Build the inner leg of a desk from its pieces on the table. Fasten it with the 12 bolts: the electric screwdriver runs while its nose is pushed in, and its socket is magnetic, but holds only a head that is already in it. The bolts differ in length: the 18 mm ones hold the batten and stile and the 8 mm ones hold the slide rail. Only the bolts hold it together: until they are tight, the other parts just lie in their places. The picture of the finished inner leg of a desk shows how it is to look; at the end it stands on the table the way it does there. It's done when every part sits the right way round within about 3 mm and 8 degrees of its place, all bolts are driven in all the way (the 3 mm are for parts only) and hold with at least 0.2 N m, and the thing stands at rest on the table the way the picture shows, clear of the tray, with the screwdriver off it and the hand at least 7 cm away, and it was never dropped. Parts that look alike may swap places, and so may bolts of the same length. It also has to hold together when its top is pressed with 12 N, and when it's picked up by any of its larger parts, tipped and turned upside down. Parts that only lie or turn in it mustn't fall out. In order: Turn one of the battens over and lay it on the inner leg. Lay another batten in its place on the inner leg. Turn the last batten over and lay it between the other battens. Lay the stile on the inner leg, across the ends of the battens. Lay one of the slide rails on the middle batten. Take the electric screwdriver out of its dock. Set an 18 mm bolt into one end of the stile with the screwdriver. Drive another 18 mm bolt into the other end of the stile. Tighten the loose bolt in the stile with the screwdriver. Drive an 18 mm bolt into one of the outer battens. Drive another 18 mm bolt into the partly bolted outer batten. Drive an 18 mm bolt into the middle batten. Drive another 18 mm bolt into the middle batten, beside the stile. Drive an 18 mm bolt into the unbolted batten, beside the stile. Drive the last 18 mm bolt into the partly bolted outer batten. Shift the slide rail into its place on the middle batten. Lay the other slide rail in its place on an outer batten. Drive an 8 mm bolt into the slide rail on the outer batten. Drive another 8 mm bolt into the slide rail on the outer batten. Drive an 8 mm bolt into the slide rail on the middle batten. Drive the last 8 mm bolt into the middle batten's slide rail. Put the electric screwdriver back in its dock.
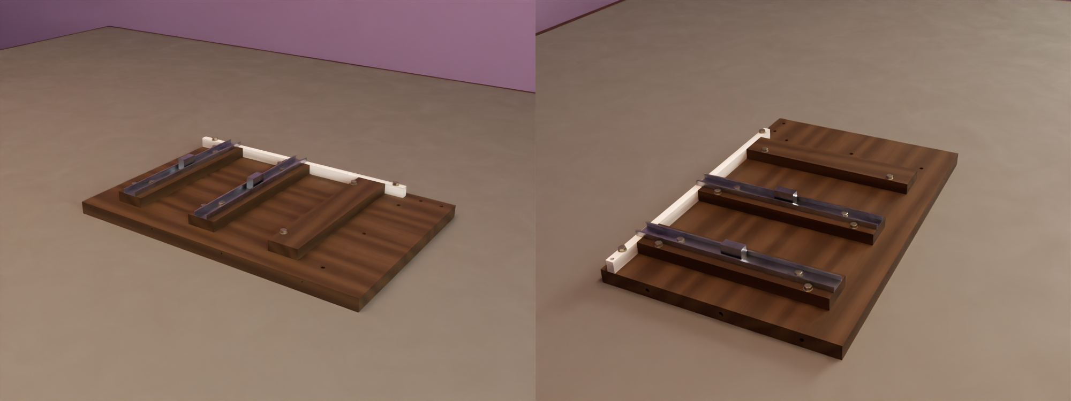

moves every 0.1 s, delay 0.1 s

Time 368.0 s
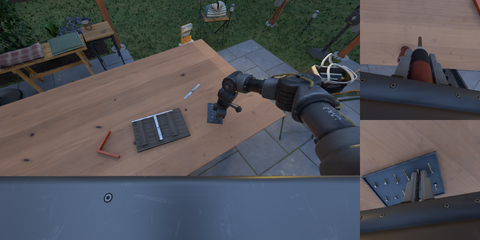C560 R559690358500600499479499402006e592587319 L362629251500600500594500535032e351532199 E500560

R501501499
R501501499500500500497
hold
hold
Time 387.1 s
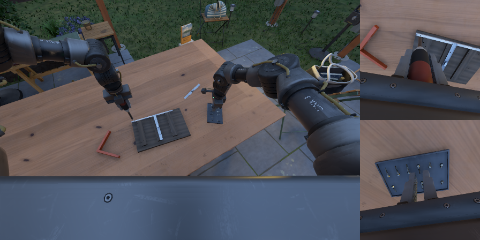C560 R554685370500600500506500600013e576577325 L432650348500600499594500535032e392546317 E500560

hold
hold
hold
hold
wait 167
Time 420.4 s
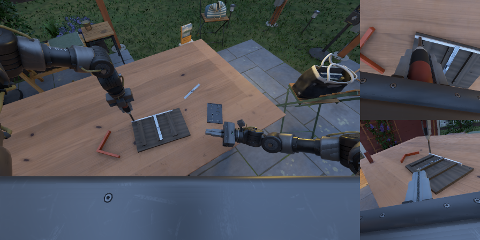C560 R532657318402509516516500599002e636602276 L431657349500600499594500535032e393551318 E500560

L486501494505500485500e455503473
L482503492507500481500
L481505492507500480500
L483507492506500481500
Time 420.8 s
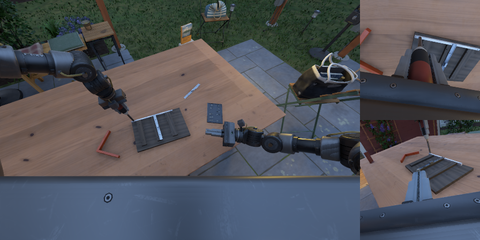C560 R532656317402509516516500599002e636602276 L426656347518598506592481534032e377552308 E500560

L486506493505501484500
L492496496503501491500
R499501501 L498486498
R494502501 L501481501
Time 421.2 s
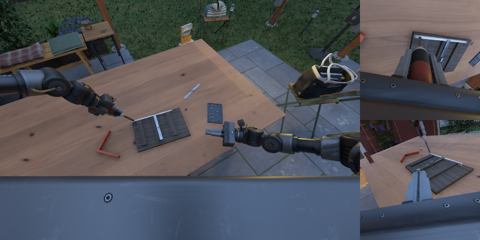C560 R532656318402509516516500599002e636602276 L421657344540591514585458531032e363557293 E500560

R486504502 L503482500
R474508504e482512513 L510480497499500501500
R463512507 L521478494499500503500e508483510
R456515508e467522516 L532481492498500505500
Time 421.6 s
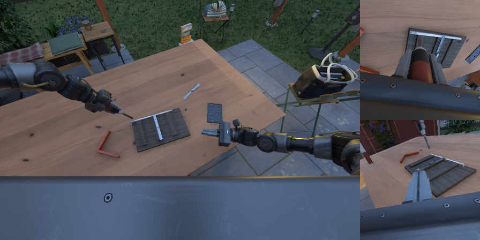C560 R526658319402509516516500599002e631605279 L422649344539591513585459531032e362553293 E500560

R453517508 L541486490498500506500e524488525
R456518508 L543491488497500507500
R462513508 L544489489497500507500
R473510505 L543491488497500506500
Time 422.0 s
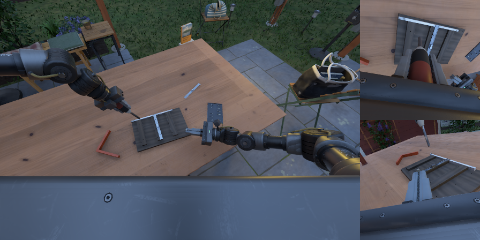C560 R506664322402508516516500599002e617614285 L438642340531594511589467533032e371546302 E500560

R484506502 L542491487498500506500
R493502500 L545490487498500506500e549486530
L546490487498500507500
R501500500 L546490487497500507500
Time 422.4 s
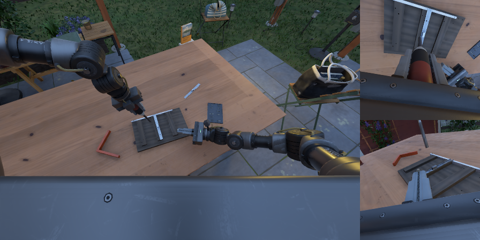C560 R498668323402509516516500599002e609618287 L457639335522597507591477534032e390543315 E500560

L544491486497501506500
L542490487498501506500
L542489487498500506500e559487511
L543488487498500506500
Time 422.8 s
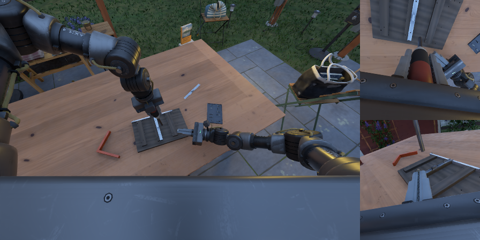C560 R498669323402509516516500599002e608619287 L476636329512599504593487534032e413539324 E500560

L543489488498500506500
L540490488498500506500
L533494490498500505500
L519502494
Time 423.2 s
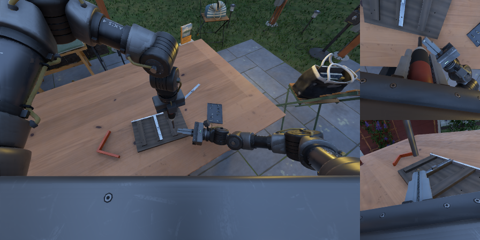C560 R498668323402509516516500599002e608619287 L494632324503600500594497534032e438534327 E500560

L506508498
L499506501500500500500
hold
hold
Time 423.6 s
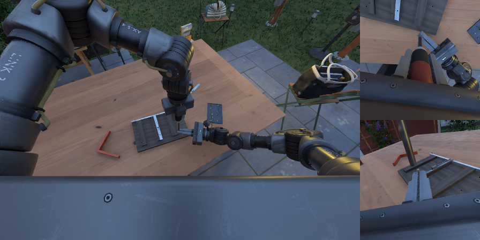C560 R498668323402509516516500599002e609619287 L499633323500600499594500535032e445536326 E500560

L500499499
L500499499
hold
hold
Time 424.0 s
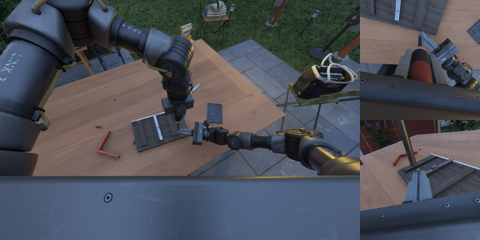C560 R498668324402509516516500599002e608619287 L499633323500600499594500534032e445536327 E500560

hold
hold
hold
hold
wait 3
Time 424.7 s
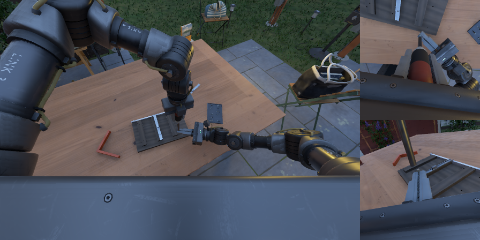C560 R498668323402509516516500599002e609619287 L499633323500600499594500534032e445536326 E500560

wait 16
L499501501
L498504503
L498506503
L499506502
L499506501
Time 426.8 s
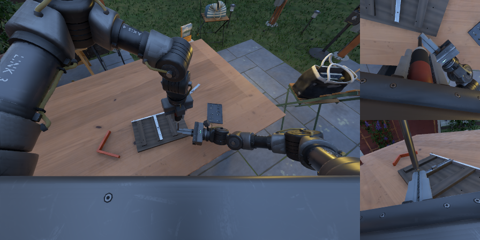C560 R498668323402509516516500599002e609619287 L499635324500600499594500534032e445537327 E500560

L500505500
L500505499
L500506499
L500506499
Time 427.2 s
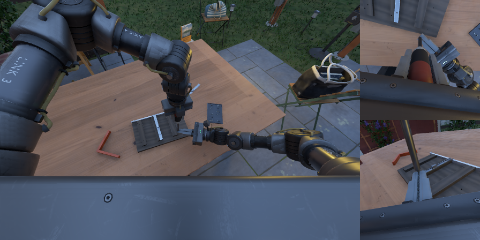C560 R498669323402510516516500599002e609619287 L499637324500600499594500534032e445539327 E500560

hold
hold
hold
hold
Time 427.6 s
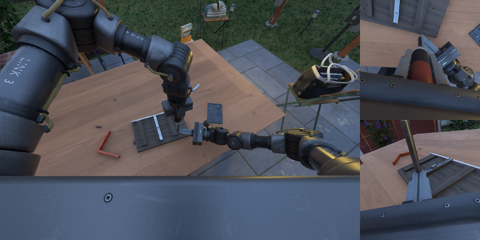C560 R498669323402510516516500599001e609619287 L499638324500600500594500534032e445539327 E500560

hold
L500501499
L499497499e501495499
L499496499
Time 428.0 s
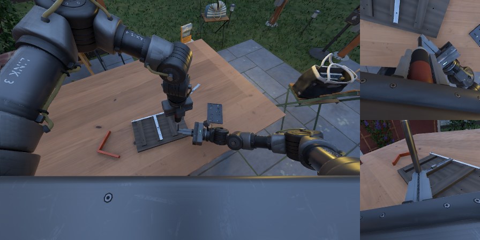C560 R498669323402510516516500599002e609619287 L499638324500600499594500535032e445539327 E500560

hold
L500499499
hold
hold
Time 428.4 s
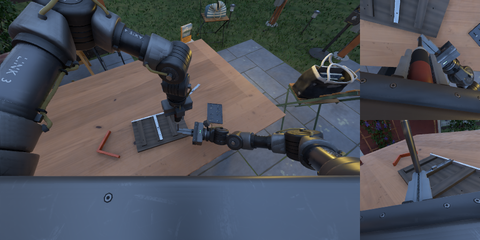C560 R498668323402509516516500599002e609619287 L499637324500600500594500534032e445538327 E500560

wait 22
R500500500500500500514
R500500500500500500511
hold
hold
hold
hold
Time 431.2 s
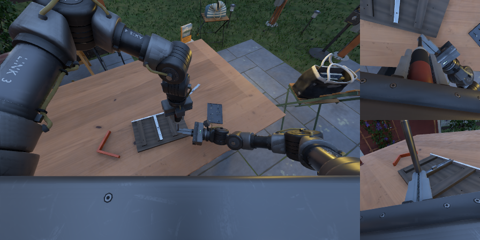C560 R498668323402509516516500599006e609619287 L499637324500600500594500534032e445538327 E500560

hold
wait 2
R503499499
R507499498
R513498497 L500498500
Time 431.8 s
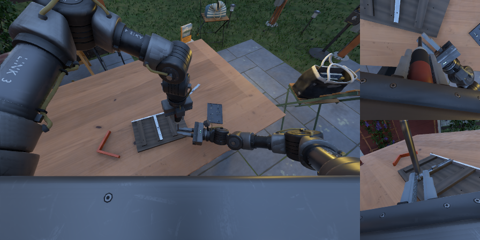C560 R498668323402509516516500599013e609618287 L499637324500600499594500534032e445538327 E500560

R515498496 L500496500
R512498497
R509500499500500499500 L499499501
R508501503499500496500 L498501505
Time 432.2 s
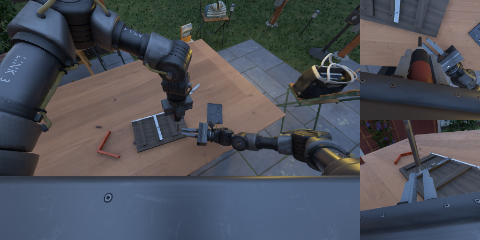C560 R504668322402509516516500599013e613617286 L498637324500600499594500534032e445537327 E500560

R511503508499500491500 L496501512
R519506515499499485500 L494502522
R527508521499499480500 L493503532
R533509525499499475500 L491505539
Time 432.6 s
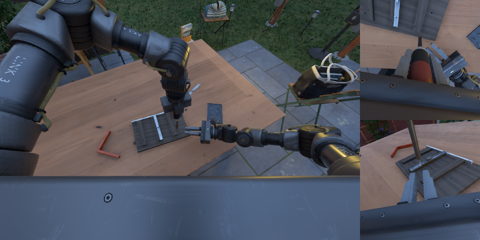C560 R509669326404522516516499599013e617611289 L497637329500600499594500534032e444538327 E500560

R537510527498498471500 L489507543
R540509528498498469500 L488506545
R541509528497498469500 L487505545
R541508527497497469500 L487504544e508504500
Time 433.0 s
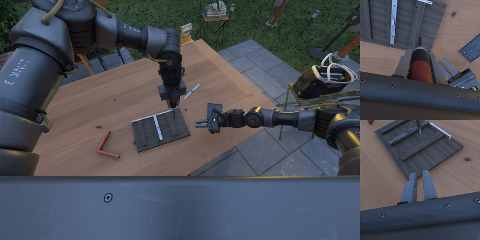C560 R525673337420558513513495599013e622594299 L492640347500600499594500534032e442541327 E500560

R541507528497497469500 L488506541
R541506529497497469500 L490511533
R542506529496496468500 L492517523501499500500
R543505528495496469500 L496516511
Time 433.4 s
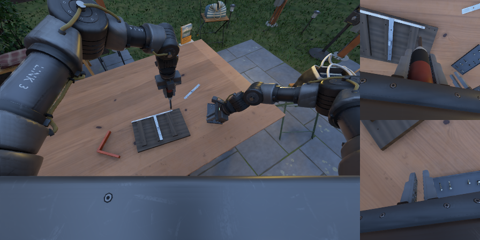C560 R543677349453588508506494600013e615579311 L487644364500600499594500534032e446546328 E500560

R542505526496497470500 L499512502
R534510520496497475500 L501505499
R525515515497498482500
R512515507499499490500
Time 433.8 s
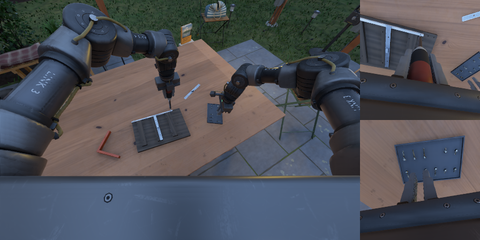C560 R561680360492600501500499600013e597572322 L486650367500600499594500535032e449550327 E500560

R502513501 L500499499
hold
R499503499
hold
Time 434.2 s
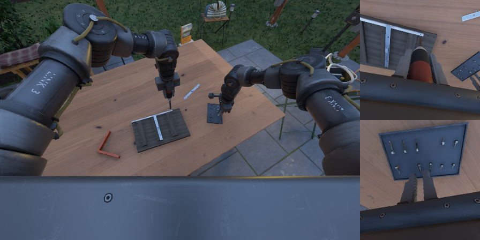C560 R563685362500600500499500600013e590576323 L486650367500600499594500535032e448550327 E500560

hold
hold
hold
hold
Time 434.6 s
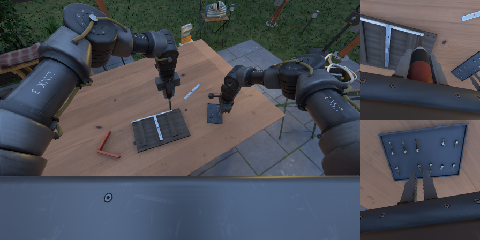C560 R563685362500600500499500600013e589576323 L486650367500600499594500535032e448550327 E500560

hold
hold
hold
hold
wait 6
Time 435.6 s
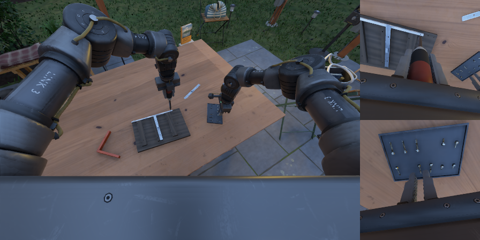C560 R563685362500600500499500600013e589576323 L486650367500600499594500535032e448550327 E500560

hold
hold
hold
hold
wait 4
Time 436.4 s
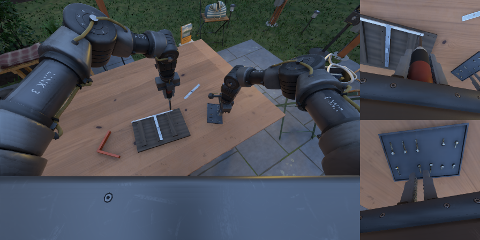C560 R563685362500600500499500600013e589576323 L486650367500600499594500535032e448550327 E500560

hold
hold
hold
hold
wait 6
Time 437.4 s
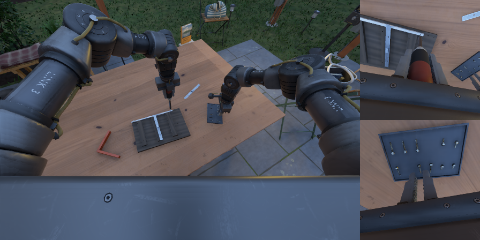C560 R563685362500600500499500600013e589576323 L486650367500600499594500535032e448550327 E500560

hold
hold
hold
hold
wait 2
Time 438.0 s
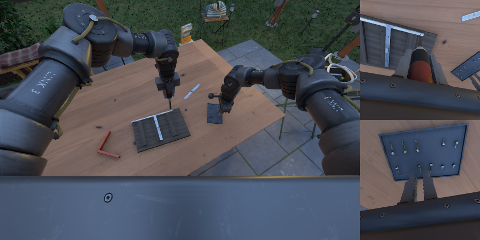C560 R563685362500600500499500600013e589576323 L486650367500600499594500535032e448550327 E500560

hold
hold
hold
hold
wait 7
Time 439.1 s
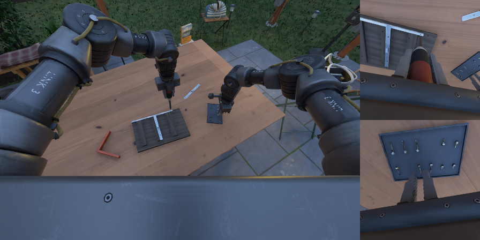C560 R563685362500600500499500600013e589576323 L486650367500600499594500535032e448550327 E500560

hold
hold
hold
hold
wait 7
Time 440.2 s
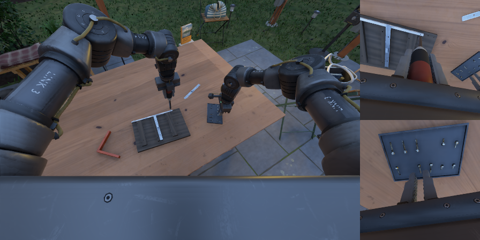C560 R563685362500600500499500600013e589576323 L486650367500600499594500535032e448550327 E500560

hold
hold
hold
hold
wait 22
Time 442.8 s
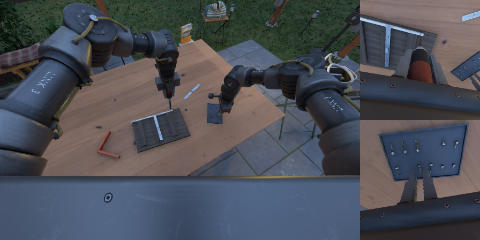C560 R563685362500600500499500600013e589576323 L486650367500600499594500535032e448550327 E500560

hold
hold
hold
hold
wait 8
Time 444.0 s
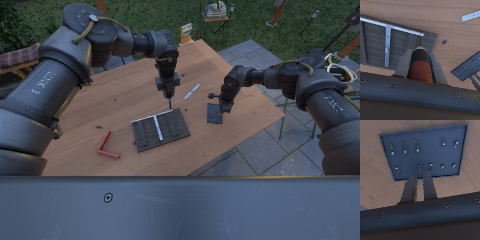C560 R563685362500600500499500600013e589576323 L486650367500600499594500535032e448550327 E500560

hold
hold
hold
hold
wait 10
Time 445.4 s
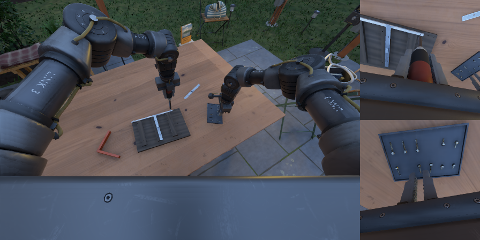C560 R563685362500600500499500600013e589576323 L486650367500600499594500535032e448550327 E500560

hold
hold
hold
hold
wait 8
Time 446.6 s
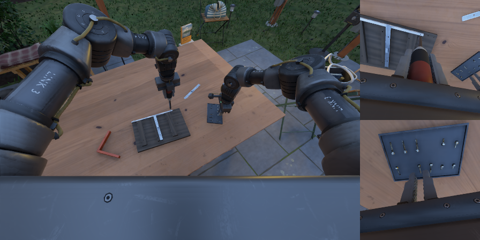C560 R563685362500600500499500600013e589576323 L486650367500600499594500535032e448550327 E500560

hold
hold
hold
hold
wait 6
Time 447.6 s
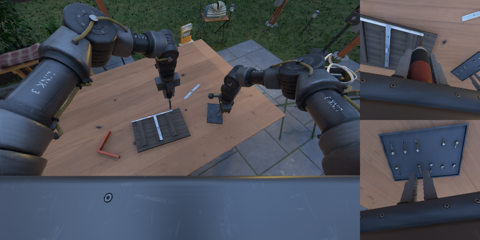C560 R563685362500600500499500600013e589576323 L486650367500600499594500535032e448550327 E500560

hold
hold
hold
hold
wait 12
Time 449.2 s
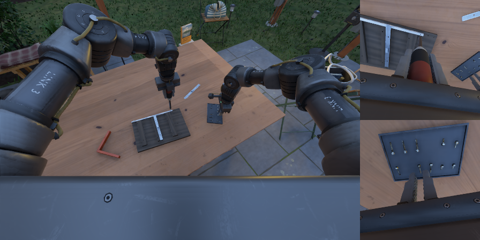C560 R563685362500600500499500600013e589576323 L486650367500600499594500535032e448550327 E500560

hold
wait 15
R500500500500500500496 L500500500
R500503500 L500503501
R501507500 L500506502
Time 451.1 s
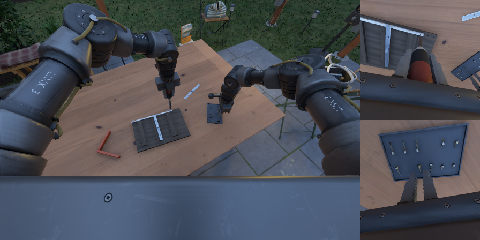C560 R563685363500600500499500600013e589576323 L486650367500600499594500535032e448550327 E500560

R501511499499500500500 L500507502
R500513500 L500506501
R500511500 L500505500e500508500
R500507500 L499504500
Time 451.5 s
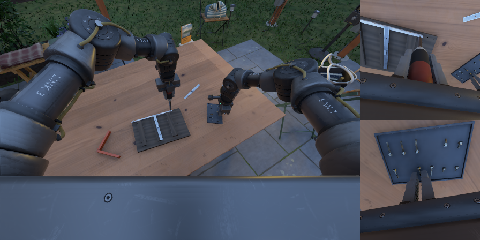C560 R564690363500600499499501600008e587579323 L486653368500600499594500535032e450553327 E500560

L499503500
L500503500
hold
hold
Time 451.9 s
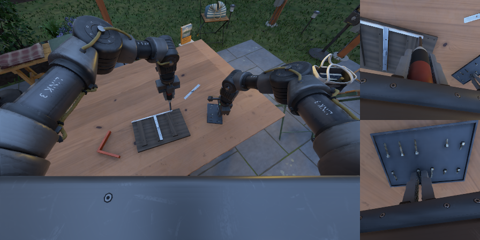C560 R564691363500600499499501600007e586581323 L486655368500600500594500535032e450556327 E500560

hold
R500501500500500500497
hold
hold
